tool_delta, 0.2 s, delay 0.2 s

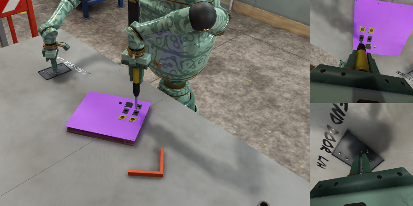R -493 942 1447, 1 100 0, 10 0 -100, 8. L -46 762 1107, 1 100 1, -93 1 36, 30. Base. Camera 972, 3 63 78, 100 -4 0

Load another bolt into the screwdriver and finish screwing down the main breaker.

R500501511500499497501 L500500499500500500490 B500500500
